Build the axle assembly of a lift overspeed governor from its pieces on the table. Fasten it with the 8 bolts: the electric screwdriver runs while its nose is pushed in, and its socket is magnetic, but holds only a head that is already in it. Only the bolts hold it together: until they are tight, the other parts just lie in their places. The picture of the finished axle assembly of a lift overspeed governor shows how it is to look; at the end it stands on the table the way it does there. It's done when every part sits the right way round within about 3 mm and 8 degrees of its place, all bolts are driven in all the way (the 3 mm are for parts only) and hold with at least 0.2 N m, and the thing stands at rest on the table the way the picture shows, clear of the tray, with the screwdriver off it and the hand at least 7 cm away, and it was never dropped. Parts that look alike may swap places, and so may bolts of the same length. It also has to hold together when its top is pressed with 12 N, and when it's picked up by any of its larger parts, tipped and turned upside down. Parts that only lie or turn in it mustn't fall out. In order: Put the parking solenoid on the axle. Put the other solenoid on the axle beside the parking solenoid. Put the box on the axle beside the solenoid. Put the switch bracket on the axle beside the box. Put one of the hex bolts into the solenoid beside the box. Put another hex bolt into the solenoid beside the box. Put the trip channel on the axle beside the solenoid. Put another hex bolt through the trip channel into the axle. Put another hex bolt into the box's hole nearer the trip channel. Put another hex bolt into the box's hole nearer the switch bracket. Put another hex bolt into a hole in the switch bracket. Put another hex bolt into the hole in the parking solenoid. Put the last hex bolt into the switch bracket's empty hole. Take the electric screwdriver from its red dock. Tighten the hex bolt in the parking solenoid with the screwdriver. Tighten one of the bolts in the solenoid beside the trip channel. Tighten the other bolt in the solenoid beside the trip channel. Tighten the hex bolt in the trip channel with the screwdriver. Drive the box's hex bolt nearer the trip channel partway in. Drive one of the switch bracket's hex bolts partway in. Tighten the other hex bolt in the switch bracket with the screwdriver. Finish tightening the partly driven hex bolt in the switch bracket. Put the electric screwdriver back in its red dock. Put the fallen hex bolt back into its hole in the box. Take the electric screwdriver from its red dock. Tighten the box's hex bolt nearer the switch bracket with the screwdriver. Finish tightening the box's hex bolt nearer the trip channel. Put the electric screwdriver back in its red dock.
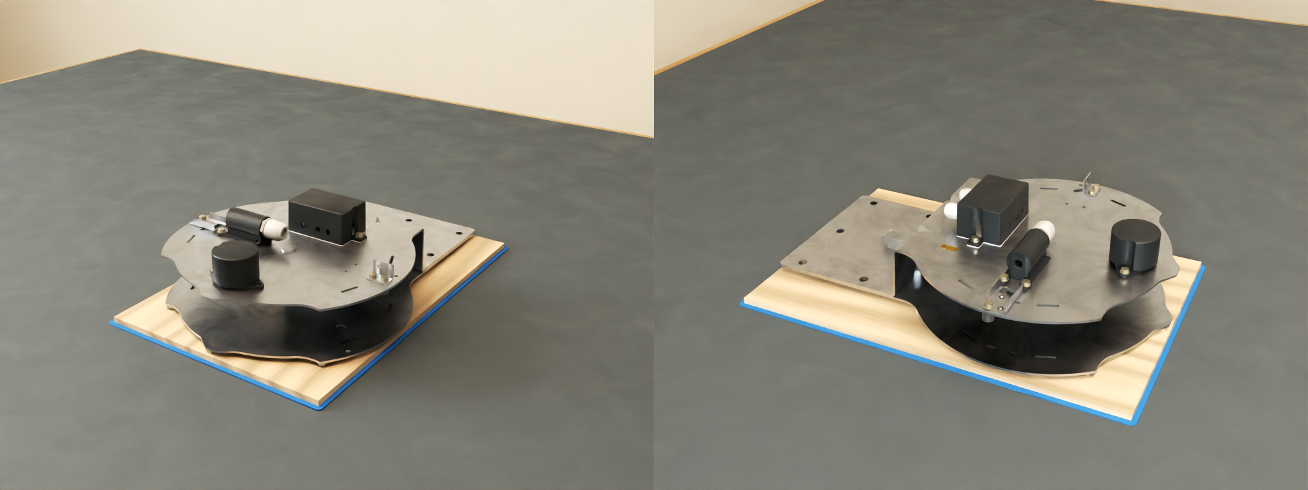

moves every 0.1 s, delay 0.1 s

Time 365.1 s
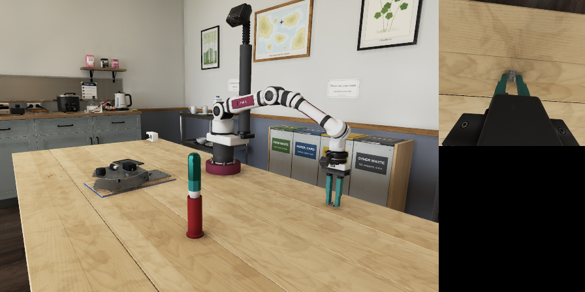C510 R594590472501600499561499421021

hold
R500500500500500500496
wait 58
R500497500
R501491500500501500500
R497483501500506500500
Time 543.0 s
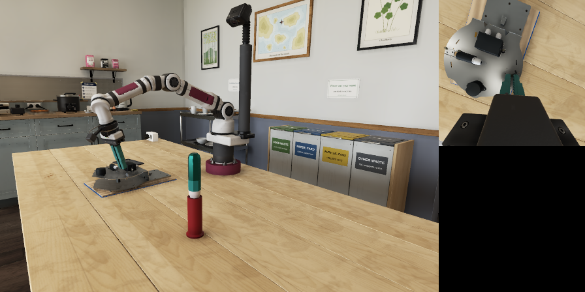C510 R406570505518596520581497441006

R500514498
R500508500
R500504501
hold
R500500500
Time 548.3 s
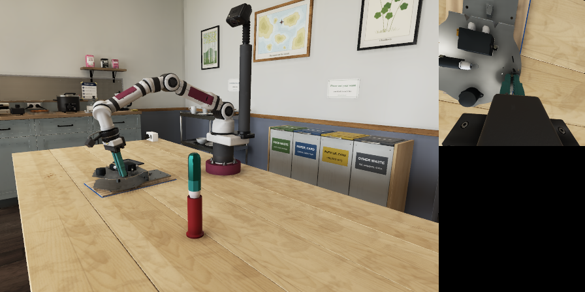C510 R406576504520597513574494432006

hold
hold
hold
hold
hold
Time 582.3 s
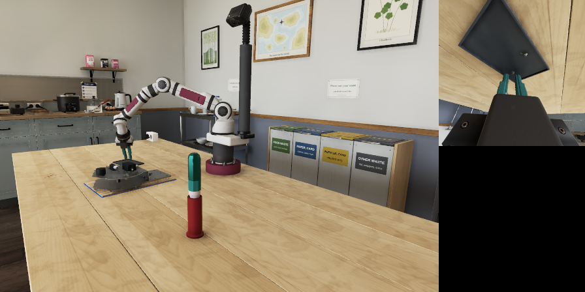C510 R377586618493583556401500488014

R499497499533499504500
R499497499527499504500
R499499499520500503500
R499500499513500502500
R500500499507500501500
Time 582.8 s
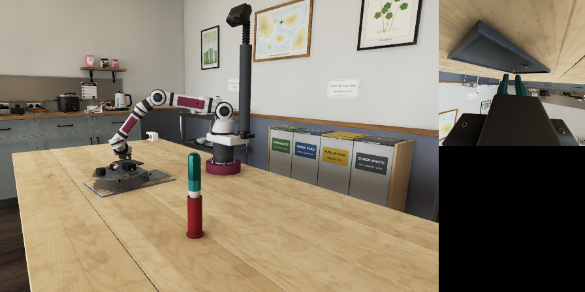C510 R376585617489550586401500487014

hold
hold
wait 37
R500501500
R500504500500499500500
R500506500500498500500
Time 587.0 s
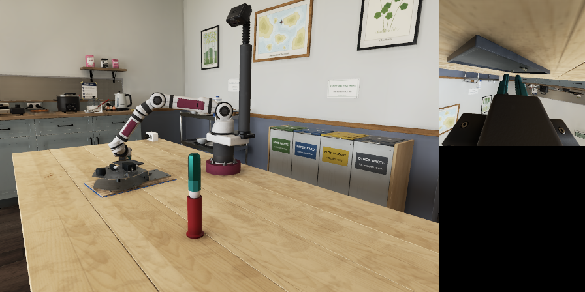C510 R376585617488544589401500487014

R500505500
R500503500
hold
hold
R500500500500500500495
hold
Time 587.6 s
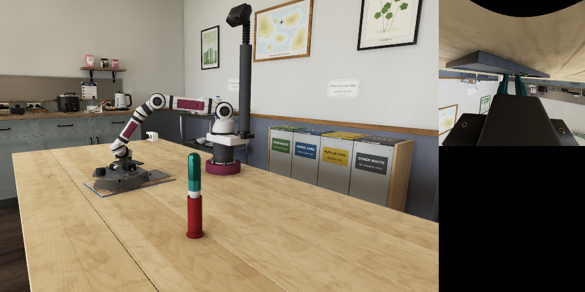C510 R376587617487544589401500485014

R500500500500500500495
R500500500500500500497
hold
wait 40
R500499500
R500495500
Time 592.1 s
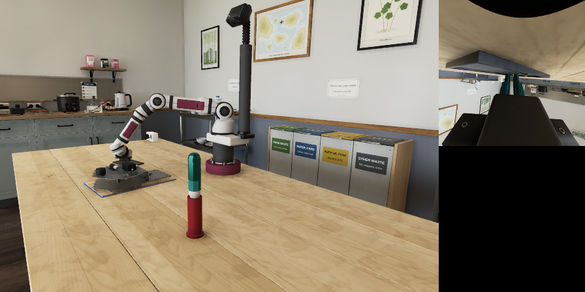C510 R376587617487544589401500485006

R500489498499500500500
R500482492494498498500
R501479483489496495500
R501479470484495492500
R501481459481494491500
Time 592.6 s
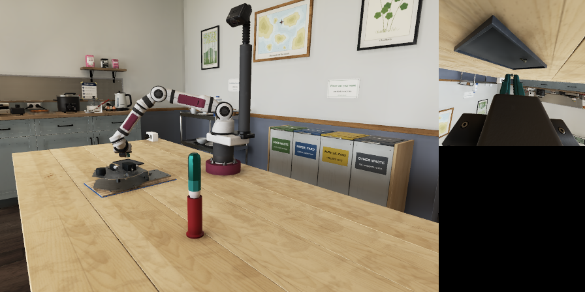C510 R376580614485552584402502482006

R501484452480494492500
R501488449481494492500
R501489447482495492500
R501490447483495492500
R501491448483495493500
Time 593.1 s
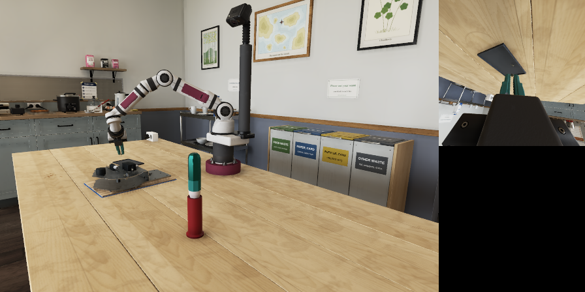C510 R377572590487578561405508470006

R501492448483495493500
R501493447483495493500
R501495447483494493500
R502496447482494493500
R502495447482495493500
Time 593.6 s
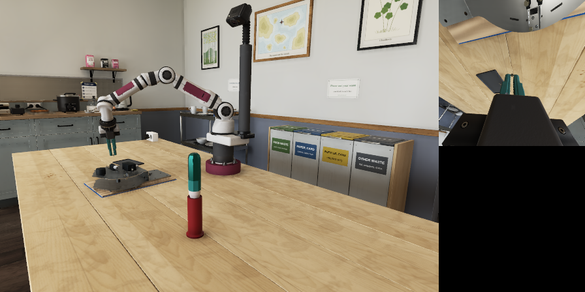C510 R377568562493593535409509458006

R502495447482495492500
R502497447482494492500
R503500447481494493500
R503502448480494492500
R503505452479493492500
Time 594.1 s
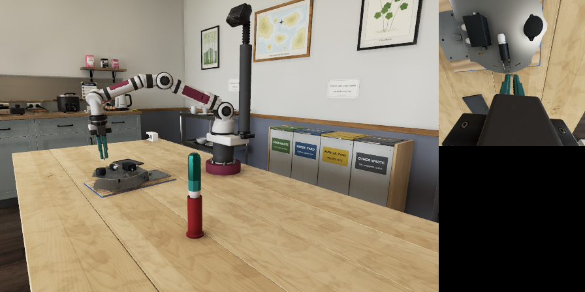C510 R378567535504600504415506447006

R503509459479493492500
R503514473484495494500
R502516486490498497500
R501513493
R501508497498500500500
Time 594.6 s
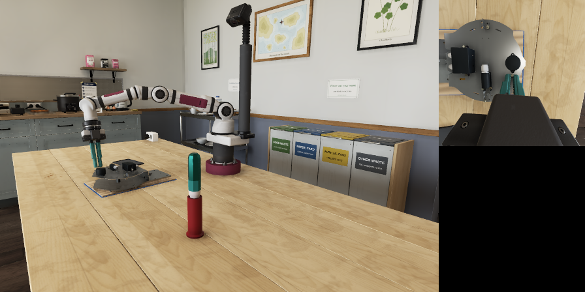C510 R380572518517596477421499439006

R501504499
hold
hold
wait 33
R500500499
R500501499
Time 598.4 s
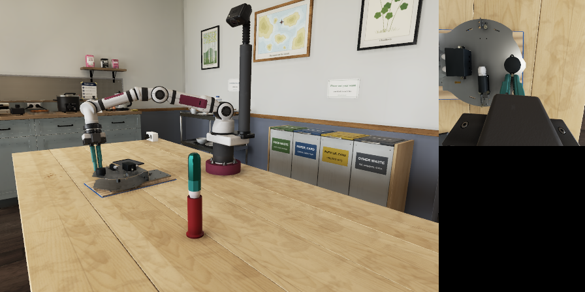C510 R380574517517596475421498439006

hold
R500502500
R500502500
R499502499
hold
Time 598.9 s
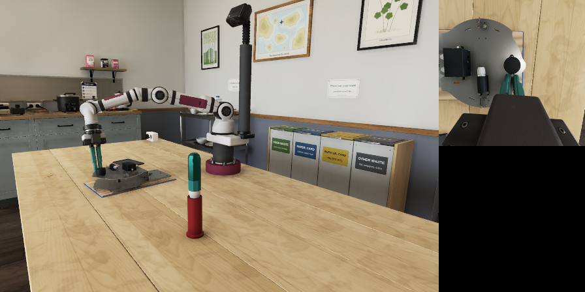C510 R380575517517596475421498439006

hold
R500501500
hold
hold
hold
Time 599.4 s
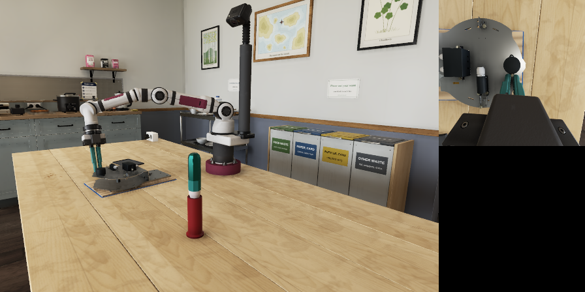C510 R380575517517596475421498439006

hold
hold
hold
hold
hold
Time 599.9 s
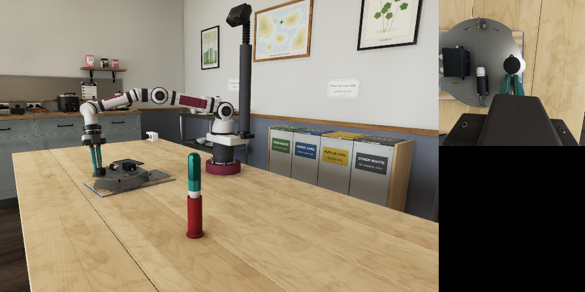C510 R380575517517596475421498439006

hold
hold
hold
hold
hold
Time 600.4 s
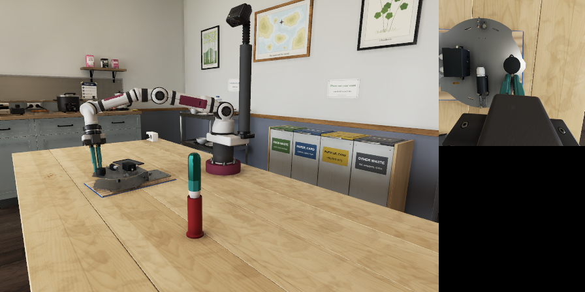C510 R380575517517596475421498439006

hold
hold
hold
hold
hold
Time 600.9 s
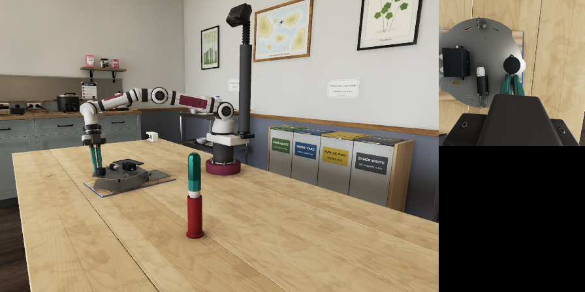C510 R380575517517596475421498439006

hold
hold
hold
hold
hold
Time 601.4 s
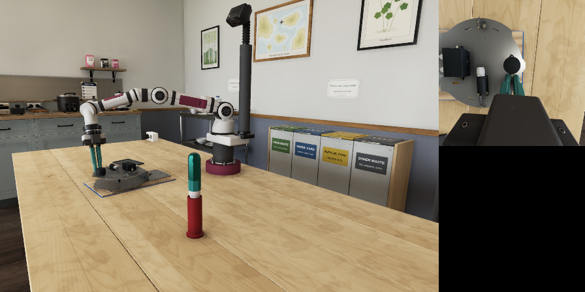C510 R380575517517596475421498439006

hold
hold
hold
hold
hold
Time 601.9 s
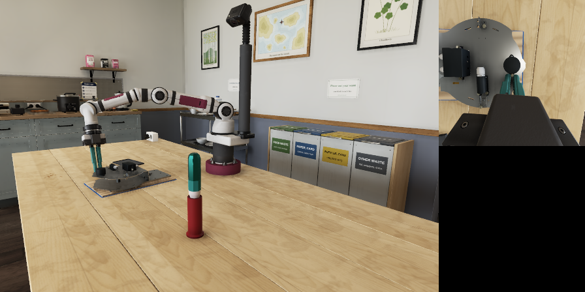C510 R380575517517596475421498439006

R500501500
hold
R500501499
R500500499500500500504
hold
